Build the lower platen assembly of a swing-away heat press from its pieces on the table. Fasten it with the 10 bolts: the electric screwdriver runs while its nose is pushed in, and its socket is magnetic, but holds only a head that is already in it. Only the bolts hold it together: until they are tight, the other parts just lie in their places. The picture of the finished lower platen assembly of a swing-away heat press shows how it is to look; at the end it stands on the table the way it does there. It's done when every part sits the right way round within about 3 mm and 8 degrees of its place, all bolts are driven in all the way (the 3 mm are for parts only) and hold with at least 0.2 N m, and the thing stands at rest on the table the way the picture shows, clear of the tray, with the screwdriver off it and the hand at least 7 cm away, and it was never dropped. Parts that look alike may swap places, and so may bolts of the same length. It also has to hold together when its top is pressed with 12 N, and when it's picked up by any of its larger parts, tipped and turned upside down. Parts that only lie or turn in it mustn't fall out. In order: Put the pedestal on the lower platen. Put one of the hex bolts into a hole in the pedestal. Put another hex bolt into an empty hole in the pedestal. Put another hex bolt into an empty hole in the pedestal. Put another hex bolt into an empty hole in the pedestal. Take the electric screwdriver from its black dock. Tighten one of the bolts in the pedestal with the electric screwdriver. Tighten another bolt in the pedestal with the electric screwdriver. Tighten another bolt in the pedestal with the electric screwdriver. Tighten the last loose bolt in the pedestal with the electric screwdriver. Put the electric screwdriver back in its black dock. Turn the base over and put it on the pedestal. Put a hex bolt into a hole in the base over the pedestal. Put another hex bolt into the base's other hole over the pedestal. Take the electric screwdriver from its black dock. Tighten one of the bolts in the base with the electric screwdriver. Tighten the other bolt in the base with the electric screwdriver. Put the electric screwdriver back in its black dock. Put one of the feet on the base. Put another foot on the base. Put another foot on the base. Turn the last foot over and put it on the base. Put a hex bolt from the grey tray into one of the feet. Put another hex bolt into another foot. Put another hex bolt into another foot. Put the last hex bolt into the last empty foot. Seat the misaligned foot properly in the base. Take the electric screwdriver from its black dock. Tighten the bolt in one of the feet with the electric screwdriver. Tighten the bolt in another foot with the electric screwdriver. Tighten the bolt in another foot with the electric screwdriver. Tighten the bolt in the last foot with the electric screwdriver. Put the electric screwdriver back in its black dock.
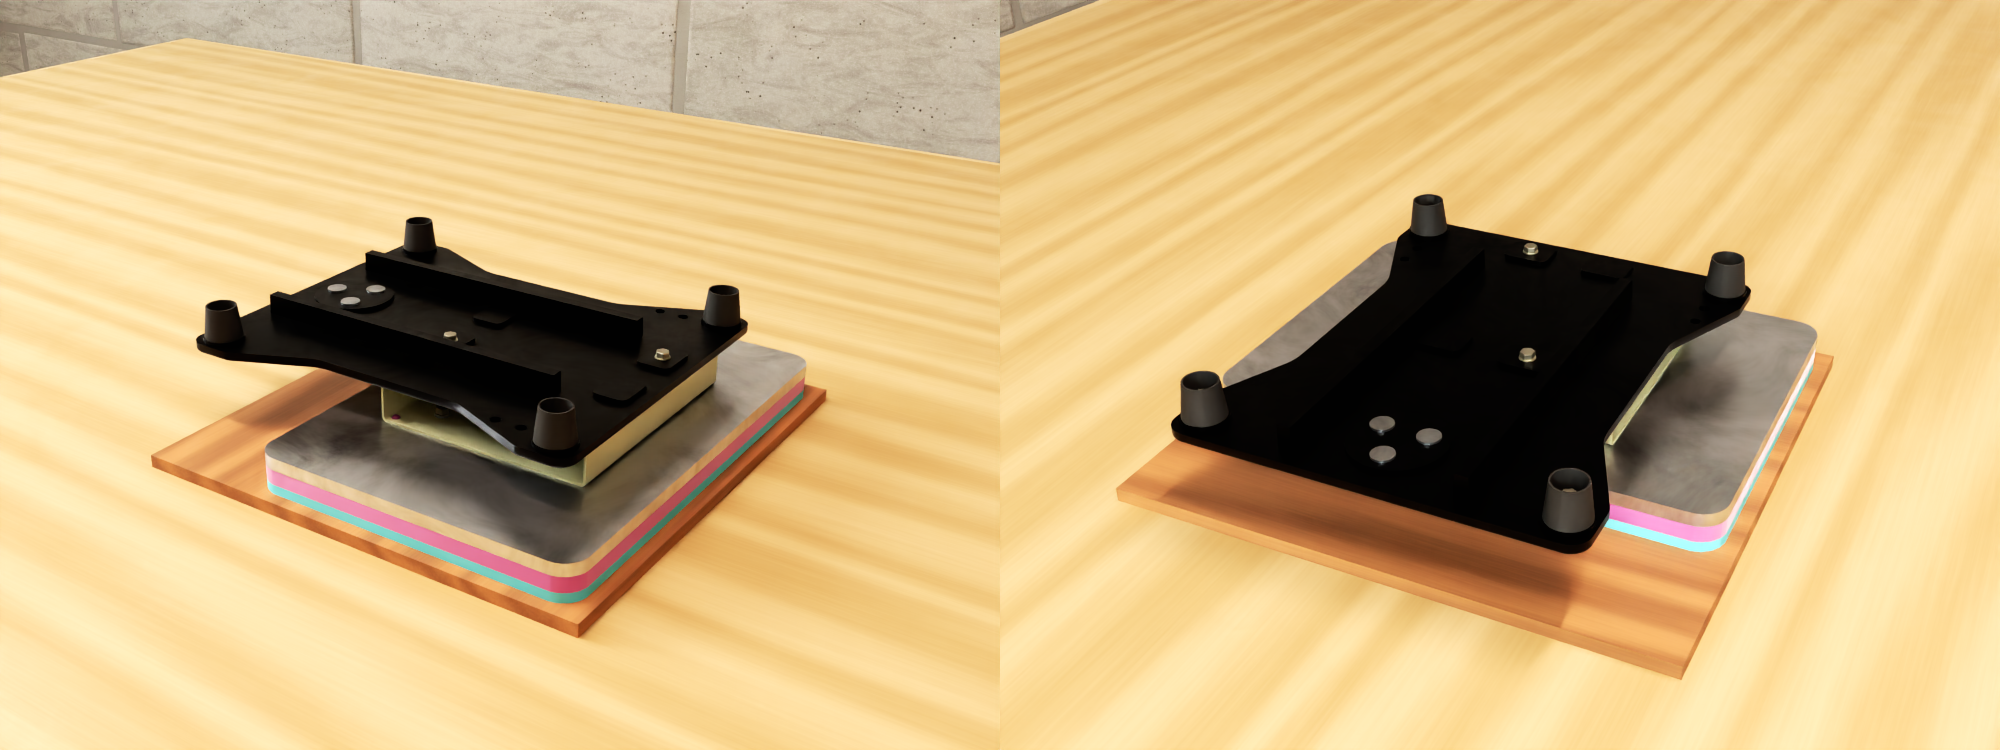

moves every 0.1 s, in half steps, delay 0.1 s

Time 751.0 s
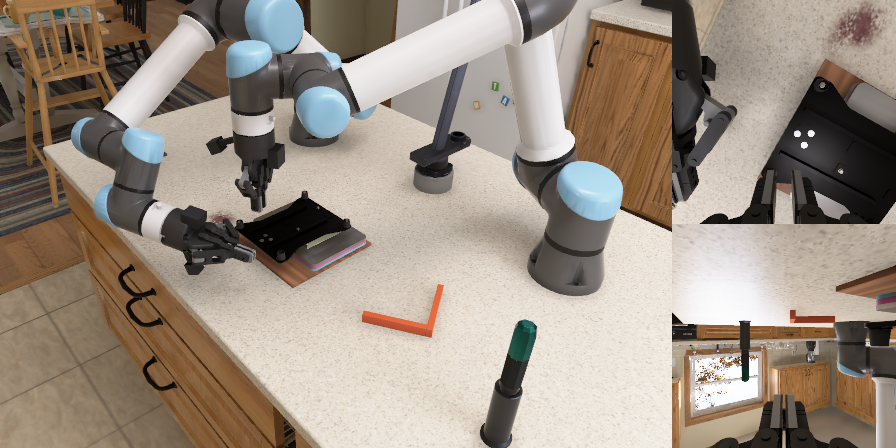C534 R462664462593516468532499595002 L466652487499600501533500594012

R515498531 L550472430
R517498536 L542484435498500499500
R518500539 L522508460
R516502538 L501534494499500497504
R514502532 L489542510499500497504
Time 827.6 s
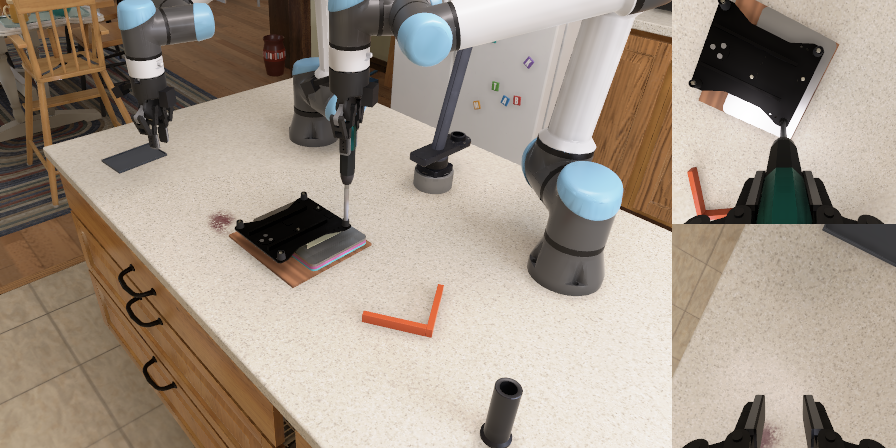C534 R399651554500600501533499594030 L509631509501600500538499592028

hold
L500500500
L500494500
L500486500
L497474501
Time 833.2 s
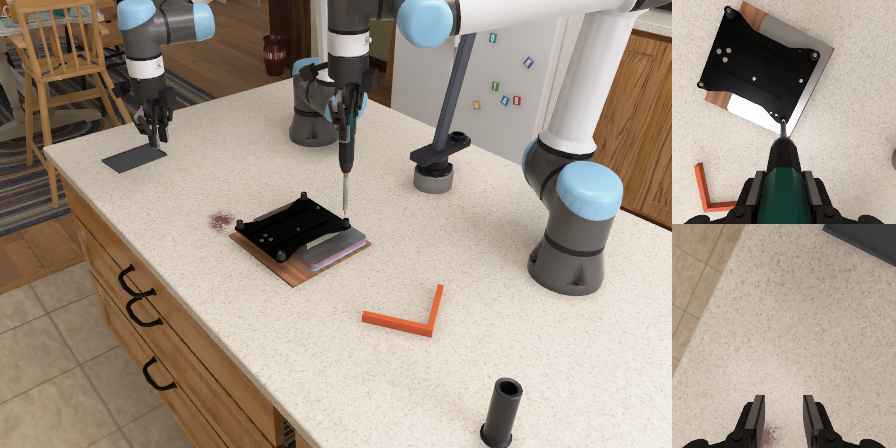C534 R399651554500600501533500594030 L508624509501600500538499592028

L503508499
L502508501
L500508500
L500508500
L500508500
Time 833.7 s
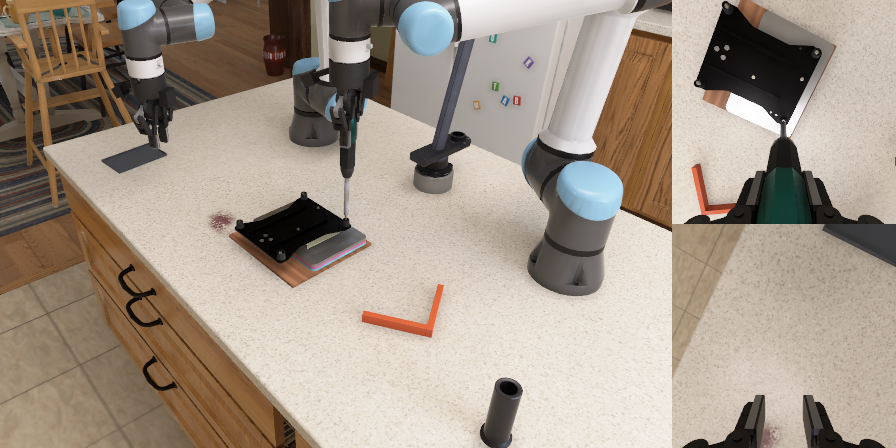C534 R399651554500600501533500594030 L509627509501600500538499592028

L500510500
L500510500
L500508500
L500508500
L500508500
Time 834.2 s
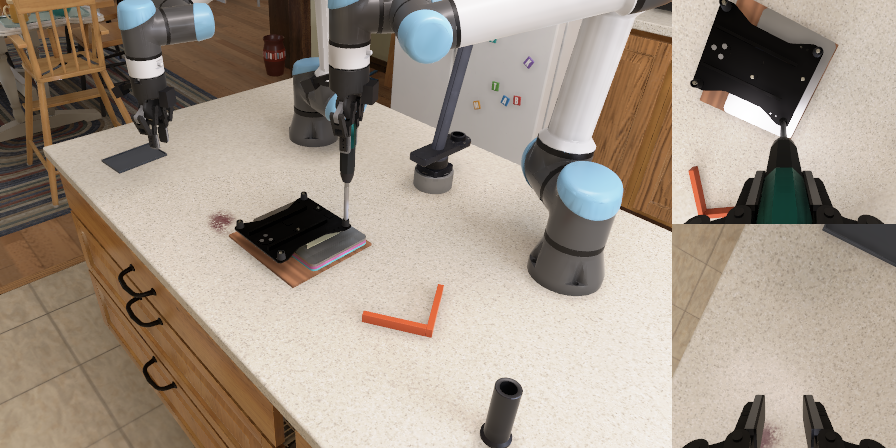C534 R399651554500600501533500594030 L509630509501600500538499592028

L500506500
L500506500
L500508500
L500508500
L500508500
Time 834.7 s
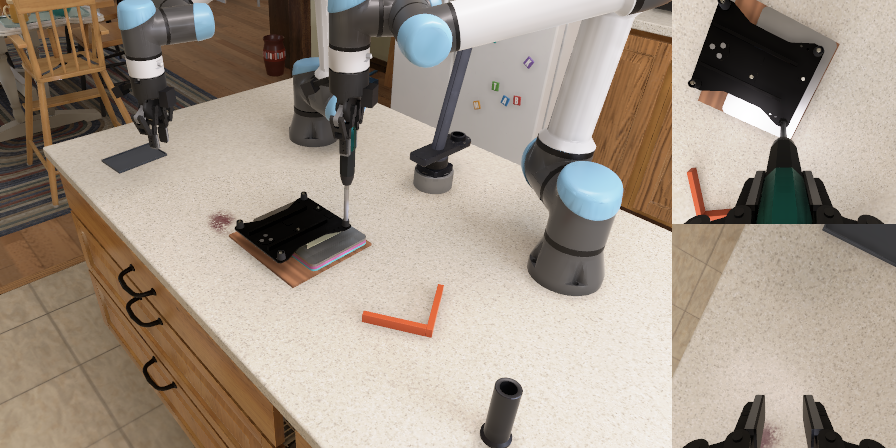C534 R399651554500600501533500594030 L509631509501600500538499592028

L500510500
hold
hold
hold
L500508500
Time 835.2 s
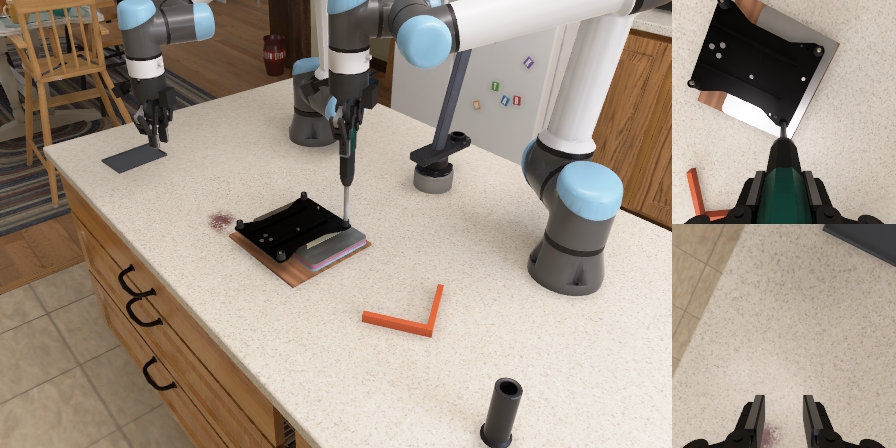C534 R399651554500600501533500594030 L509632509501600500538499592028

hold
hold
hold
L501508498
hold
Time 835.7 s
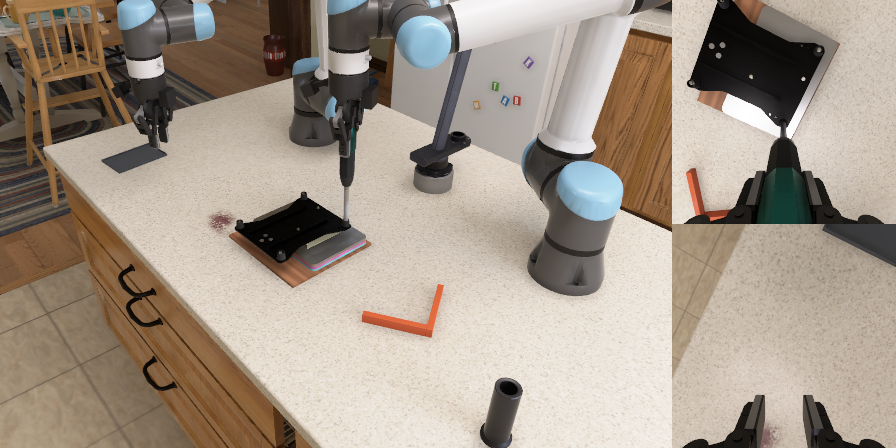C534 R399651554500600501533500594030 L509632509502600500538499592028

hold
hold
L500508500
hold
hold
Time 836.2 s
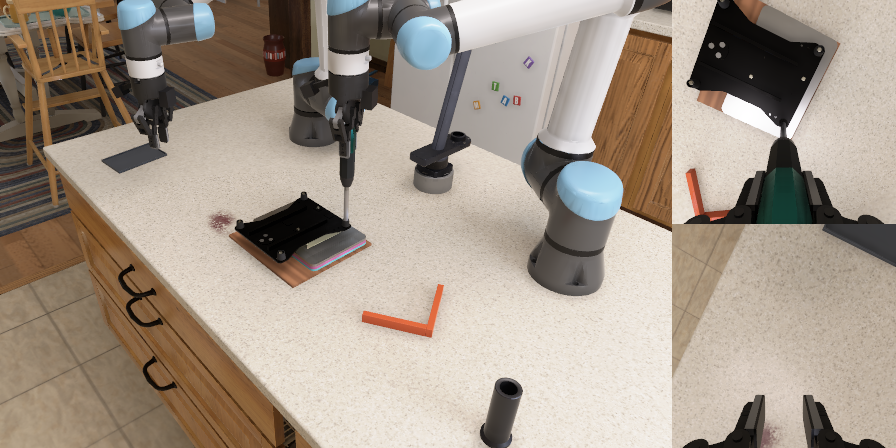C534 R399651554500600501533500594030 L509632509502600501538499592028

hold
L500508500
hold
hold
hold
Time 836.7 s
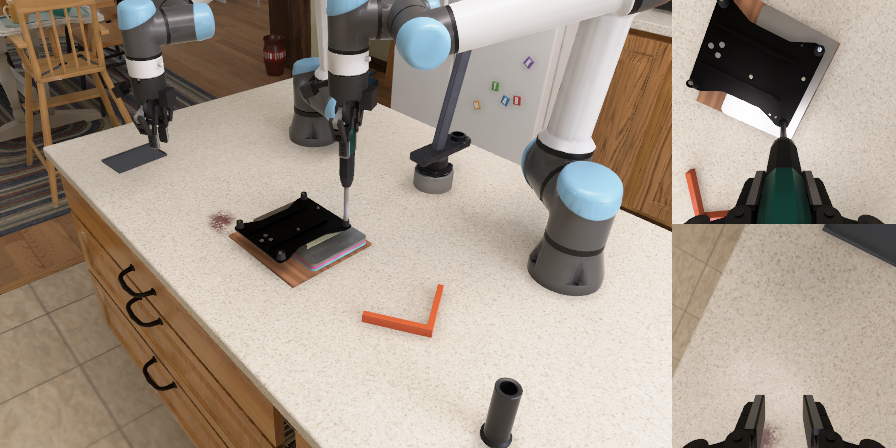C534 R399651554500600501533500594030 L508632509502600501538499592028

L502508501
hold
hold
L500508500
hold
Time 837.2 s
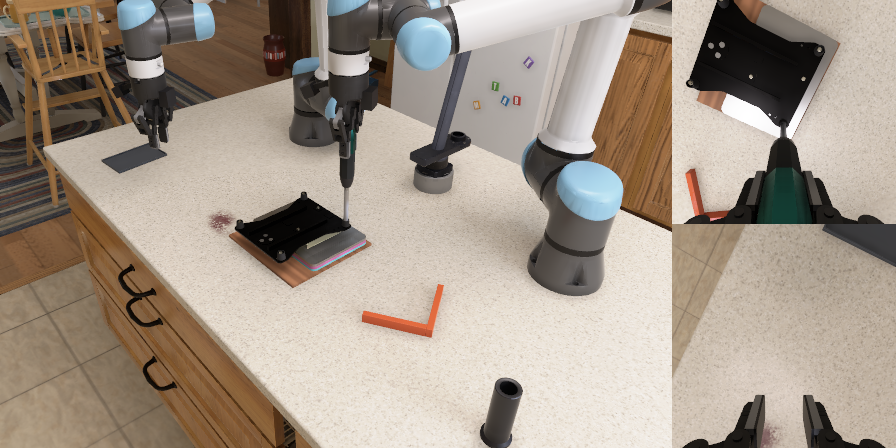C534 R399651554500600501533500594030 L509633509501600500538499592028

hold
L501508498
hold
hold
L502508501
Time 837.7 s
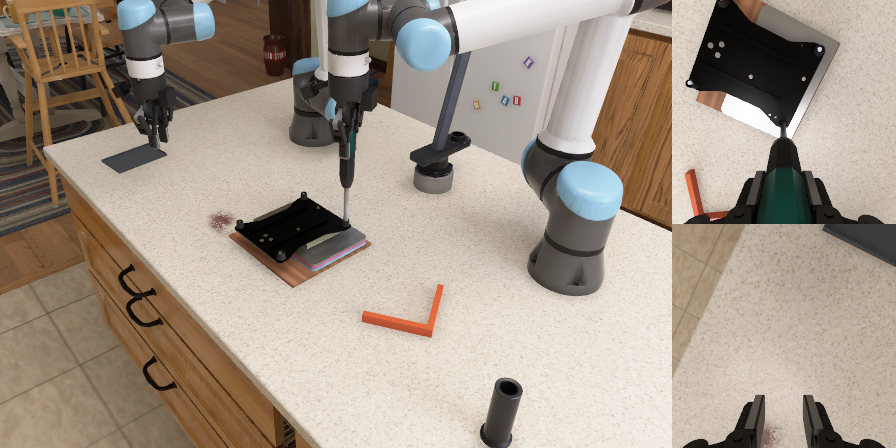C534 R399651554500600501533500594030 L509633509502600501538499592028

hold
hold
L500508500
hold
hold
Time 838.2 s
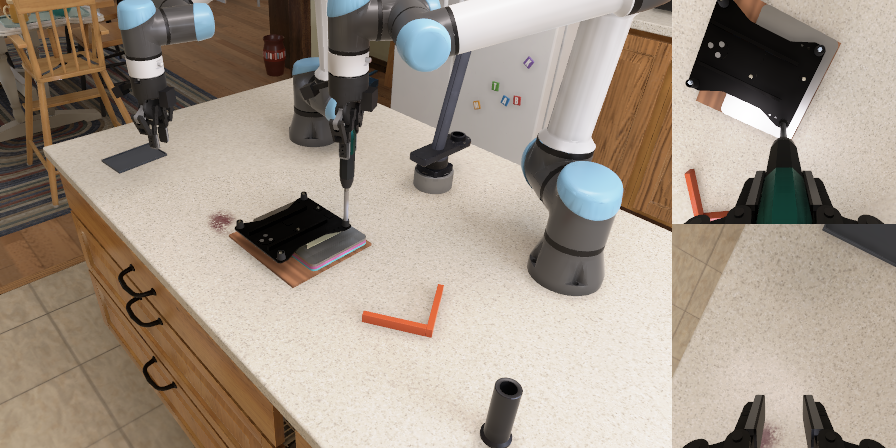C534 R399651554500600501533500594030 L509633509502600501537499593028

hold
hold
L500510500
hold
hold
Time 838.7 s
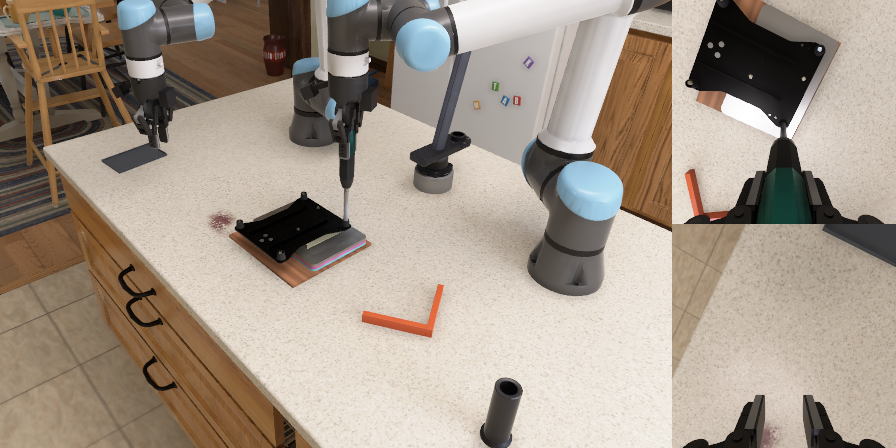C534 R399651554500600501533500594030 L508633509502600501538499592028

hold
hold
hold
hold
hold
L503504499
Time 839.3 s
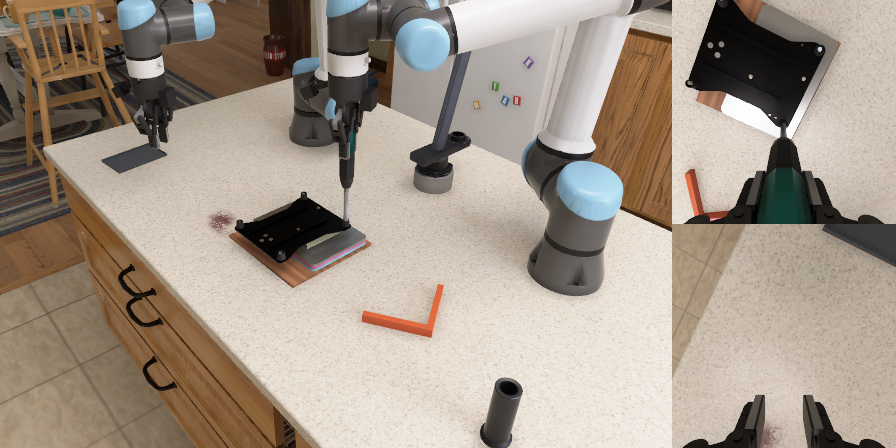C534 R399651554500600501533500594030 L508633509502600501538499592028

L503492499
L502474501
L500456500
L488446512
L469460536
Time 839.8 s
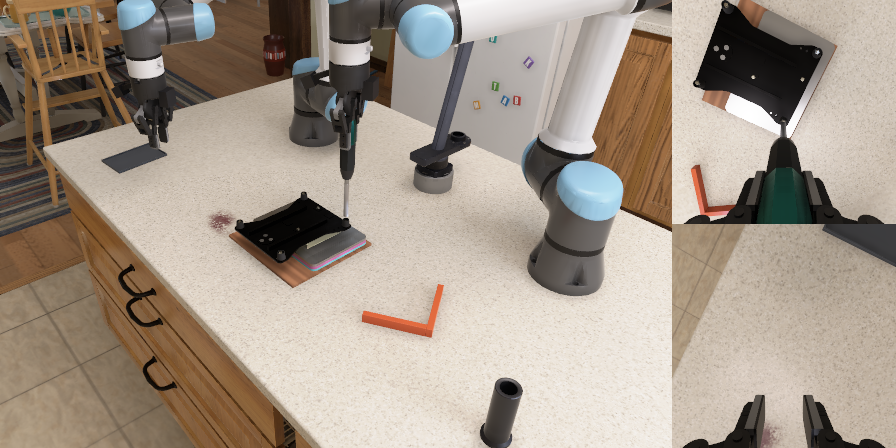C534 R399651554500600501533499594030 L508626509501600500538499592028

L449476556
L434492565
L432500566
L434502565
L441500559
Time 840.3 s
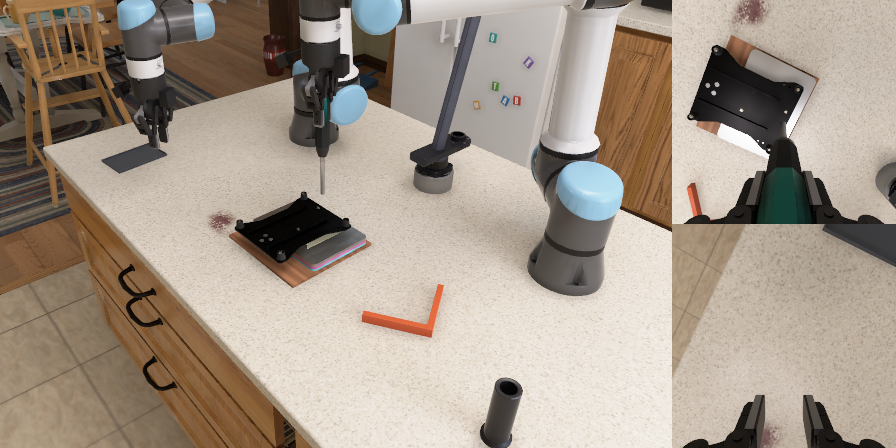C534 R399651554500600501533499594030 L494622525502600500538500592028

L452500549
L462498538
L472498529
L481500518
hold
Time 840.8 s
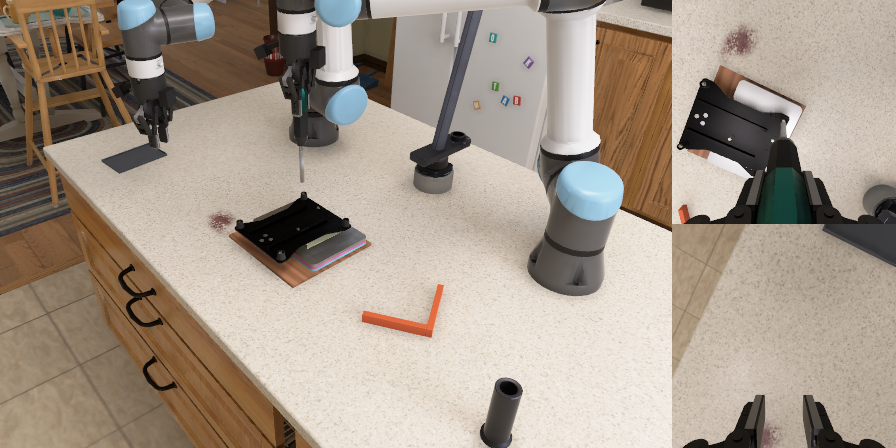C534 R399651554500600501533499594030 L483623537502600500538499592028

hold
hold
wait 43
L503500499
L505502498
L508504497
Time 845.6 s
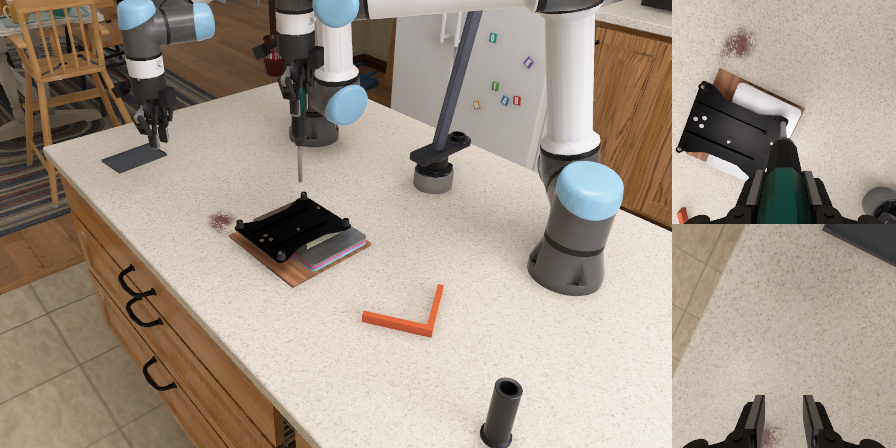C534 R399651554500600501533499594030 L483623537501600500538499592028

L505506498
L503508497
L503508497
L503506499
L503508499
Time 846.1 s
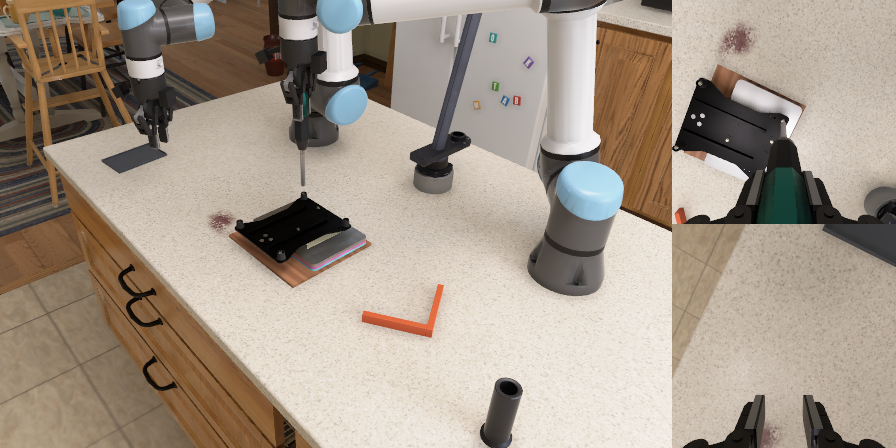C534 R399651554500600501533500594030 L484625536501600500538499592028

L501510498
L500510500
L500508500
L500508500
L500508500
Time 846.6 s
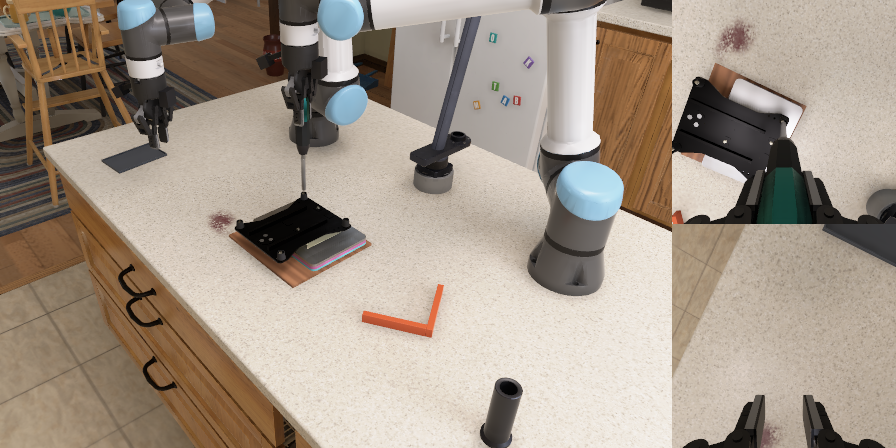C534 R399651554500600501533500594030 L484628536501600500538499592028

L500508500
L500508500
L500508500
L500506500
L500506500
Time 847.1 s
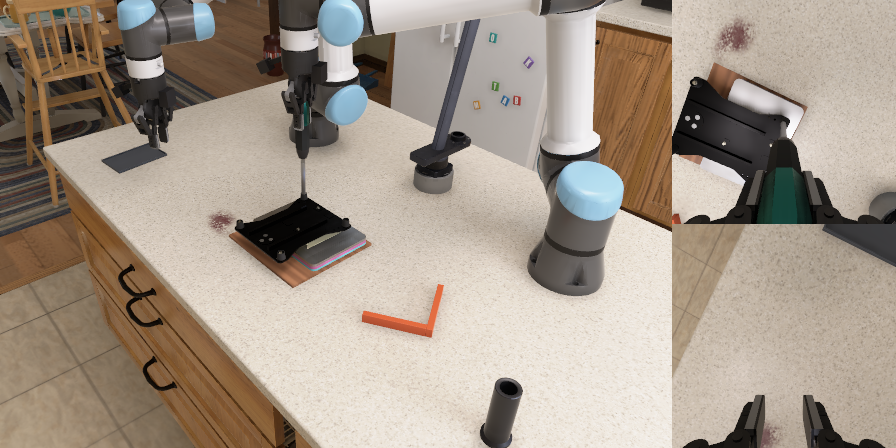C534 R399651554500600501533500594030 L484630536501600500538499592028

L500508500
L500508500
L500508500
L500508500
L502510501
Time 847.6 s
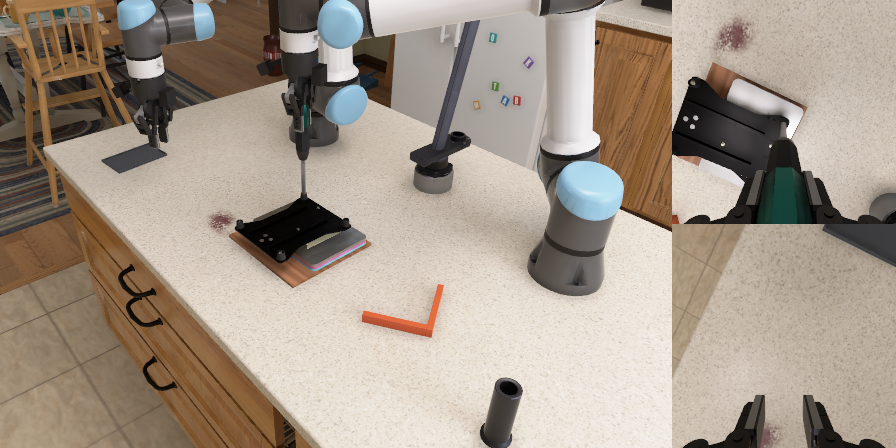C534 R399651554500600501533500594030 L484631536501600500538499592028

hold
hold
L500508500
hold
hold
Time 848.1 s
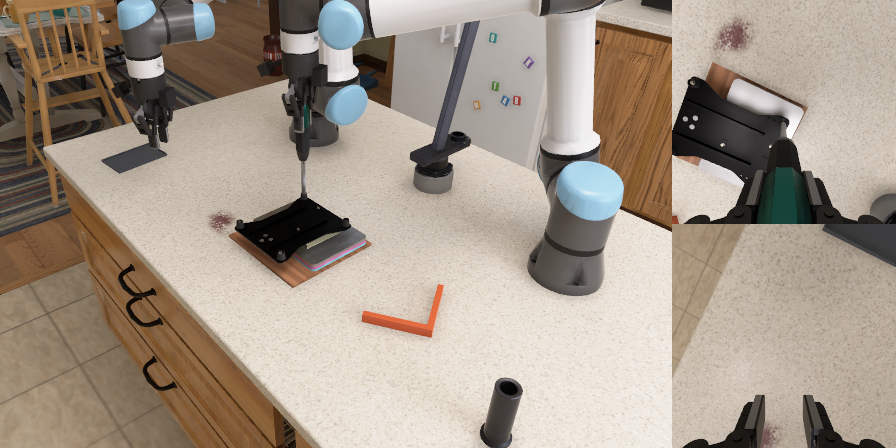C534 R399651554500600501533500594030 L484632536501600500538499592028

hold
hold
L500508500
hold
hold
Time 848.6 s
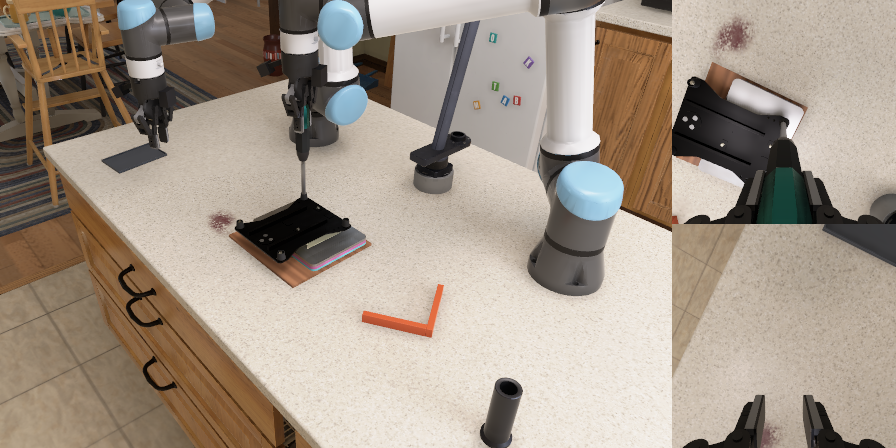C534 R399651554500600501533500594030 L484632536501600500538499592028

hold
L502508501
hold
L500508500
hold
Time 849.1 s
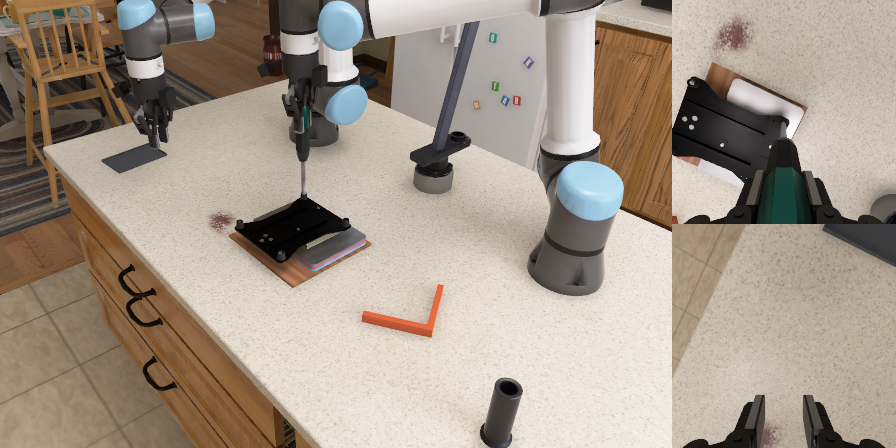C534 R399651554500600501533500594030 L484632536501600500538499592028

hold
L502508501
hold
L500508500
hold
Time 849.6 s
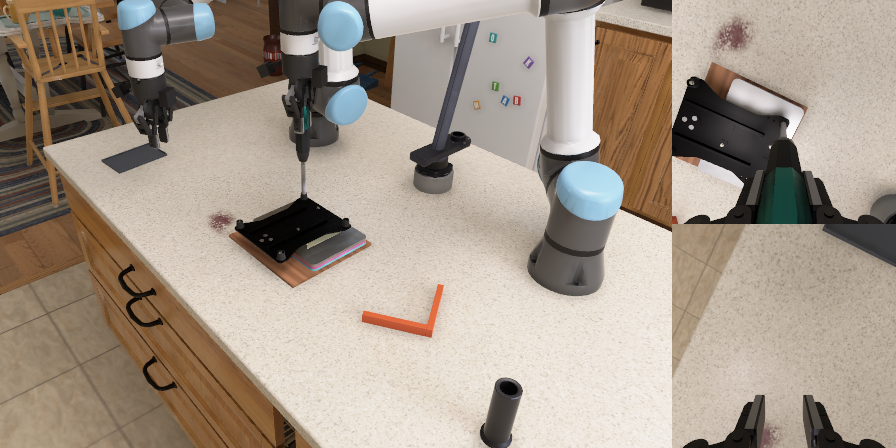C534 R399651554500600501533500594030 L484632536501600500538499592028

hold
L502508501
hold
L500508500
hold
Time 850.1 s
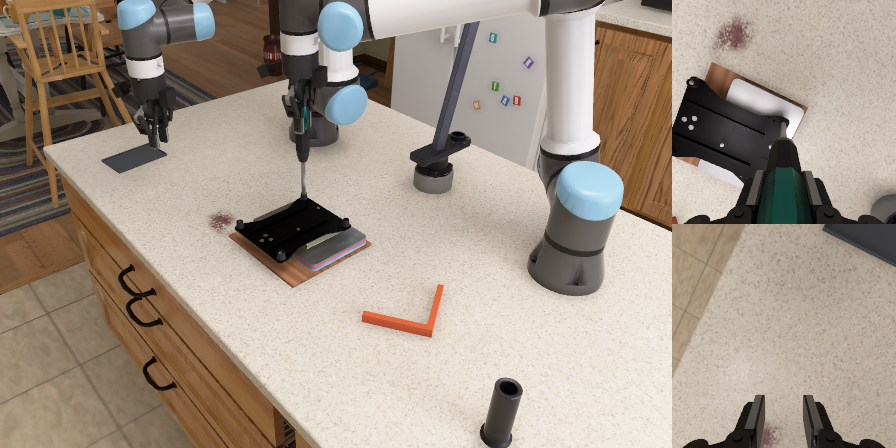C534 R399651554500600501533500594030 L484632536501600500538499592028

hold
L502508501
hold
L500508500
L500510500
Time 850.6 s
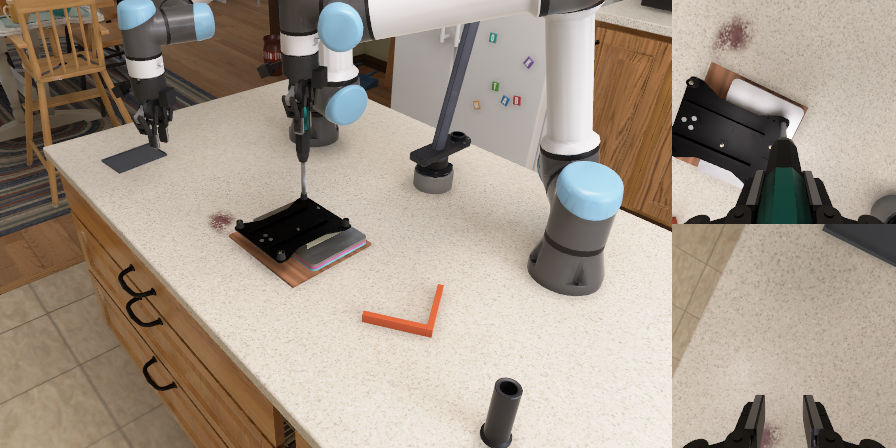C534 R399651554500600501533500594030 L484633536501600500538499592028

hold
hold
hold
hold
hold
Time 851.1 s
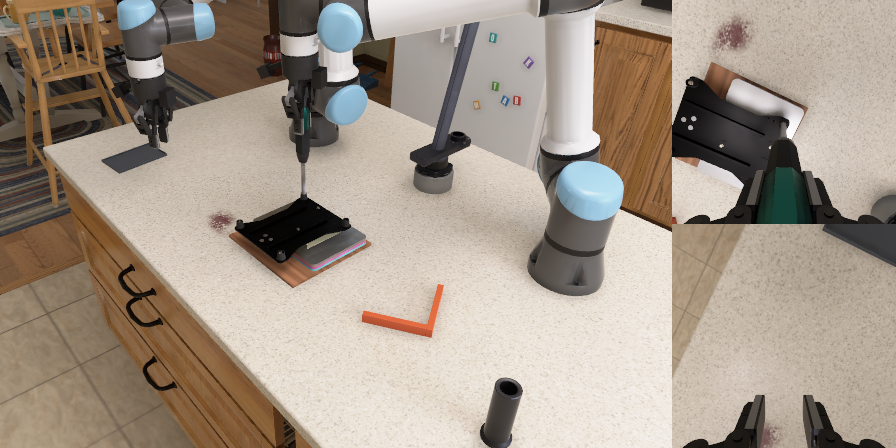C534 R399651554500600501533500594030 L484633536501600500538499592028

hold
hold
hold
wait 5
L500502500
L502488501
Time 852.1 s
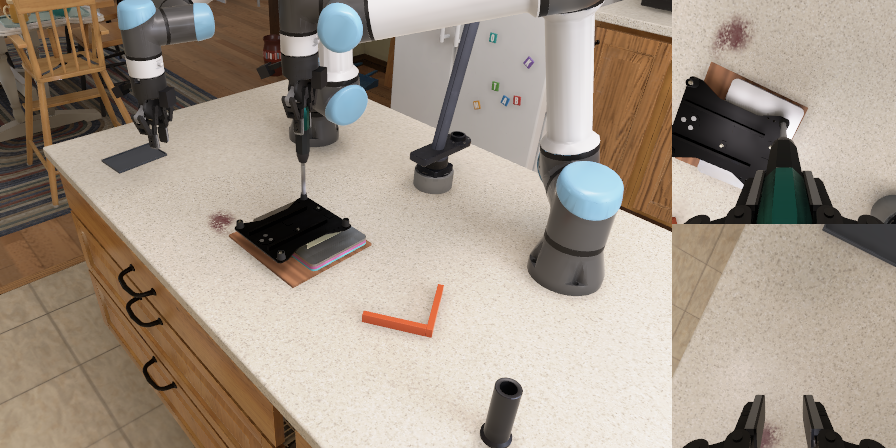C534 R399651554500600501533500594030 L484633536501600500538499592028

L500470500
L496446498
L481440483
L455464458
L432488437
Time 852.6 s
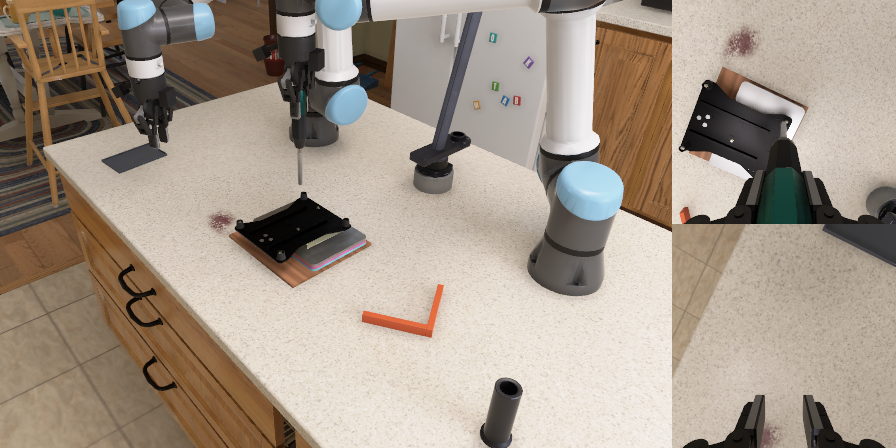C534 R399651554500600501533499594030 L481622534501600500538499592028

L422498429
L418500427
L421502430
L427502437
L441502450
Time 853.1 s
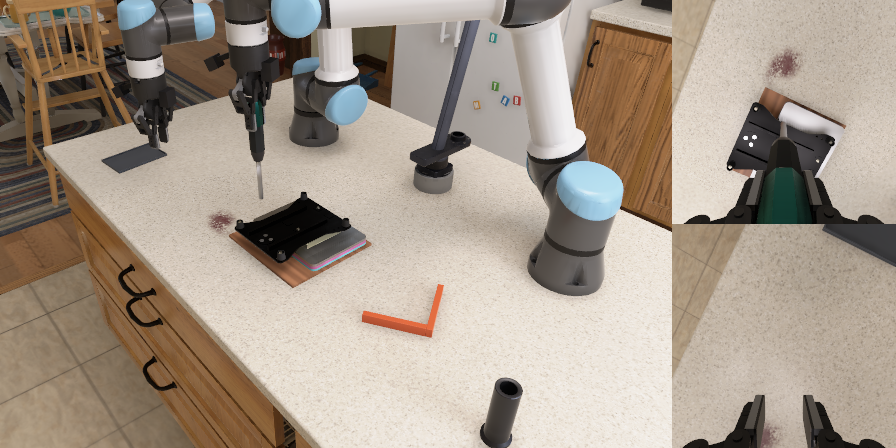C534 R399651554500600501533500594030 L460622515502600501538499592028

L455500463
L465498469
L478498480
hold
L498498499
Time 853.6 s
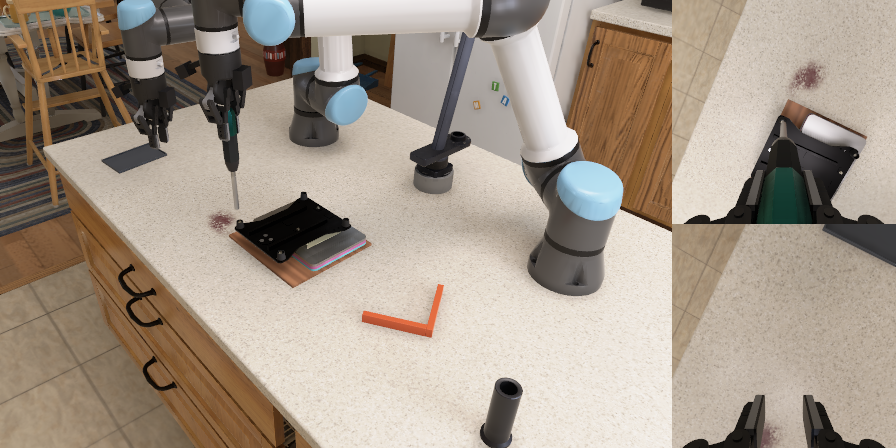C534 R399651554500600501533499594030 L450623507502600501538499592028

hold
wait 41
L502500501
L504502500
L505504498
L505506498
